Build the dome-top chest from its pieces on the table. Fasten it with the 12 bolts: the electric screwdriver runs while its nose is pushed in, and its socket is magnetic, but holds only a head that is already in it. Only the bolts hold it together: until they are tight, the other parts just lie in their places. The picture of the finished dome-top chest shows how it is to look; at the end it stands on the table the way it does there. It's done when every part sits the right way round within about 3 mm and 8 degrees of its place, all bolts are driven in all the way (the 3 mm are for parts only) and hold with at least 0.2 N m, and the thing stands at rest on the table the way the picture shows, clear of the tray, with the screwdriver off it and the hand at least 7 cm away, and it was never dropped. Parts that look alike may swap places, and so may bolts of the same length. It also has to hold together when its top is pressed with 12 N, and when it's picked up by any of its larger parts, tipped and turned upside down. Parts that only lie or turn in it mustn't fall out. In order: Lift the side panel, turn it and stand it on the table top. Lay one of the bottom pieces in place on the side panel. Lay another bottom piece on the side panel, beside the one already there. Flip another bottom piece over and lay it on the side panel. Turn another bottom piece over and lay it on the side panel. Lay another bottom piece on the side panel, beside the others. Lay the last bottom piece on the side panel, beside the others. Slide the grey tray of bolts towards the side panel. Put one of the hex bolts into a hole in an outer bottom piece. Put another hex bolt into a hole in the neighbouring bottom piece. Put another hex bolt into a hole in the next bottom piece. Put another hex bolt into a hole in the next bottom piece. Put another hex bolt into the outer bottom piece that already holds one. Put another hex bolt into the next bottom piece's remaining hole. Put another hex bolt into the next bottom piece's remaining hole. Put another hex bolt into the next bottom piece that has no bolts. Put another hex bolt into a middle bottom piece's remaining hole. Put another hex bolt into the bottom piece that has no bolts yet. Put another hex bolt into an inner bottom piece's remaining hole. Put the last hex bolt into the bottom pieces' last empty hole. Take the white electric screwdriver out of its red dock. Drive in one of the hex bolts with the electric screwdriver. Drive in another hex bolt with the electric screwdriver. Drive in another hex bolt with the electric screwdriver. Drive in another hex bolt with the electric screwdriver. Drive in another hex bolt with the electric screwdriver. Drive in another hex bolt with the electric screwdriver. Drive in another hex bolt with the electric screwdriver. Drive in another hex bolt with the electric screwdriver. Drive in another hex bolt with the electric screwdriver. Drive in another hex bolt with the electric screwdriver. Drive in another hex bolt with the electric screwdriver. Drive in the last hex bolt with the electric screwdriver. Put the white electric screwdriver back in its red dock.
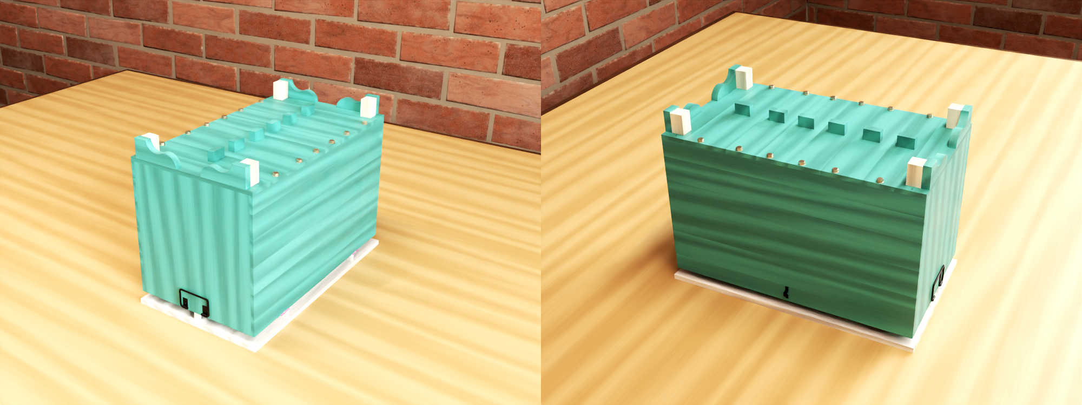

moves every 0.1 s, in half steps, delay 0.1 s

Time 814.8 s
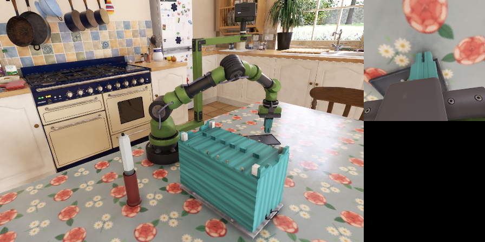C523 R599621495500600500599500488003e543532450

hold
R500502500
R500502497
R498502493
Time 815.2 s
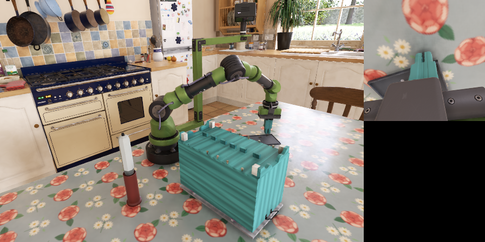C523 R599622495500600500599500488003e543533450

R498500489
R499498487
R499498487
R498500486
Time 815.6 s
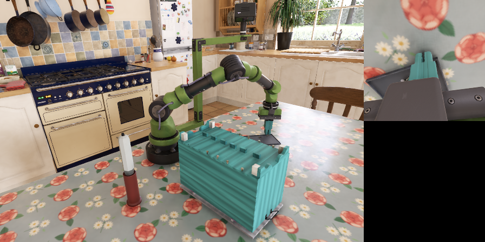C523 R599622493500600500599500488003e543532448

R498500486
R498500486
R498500486
R498500486
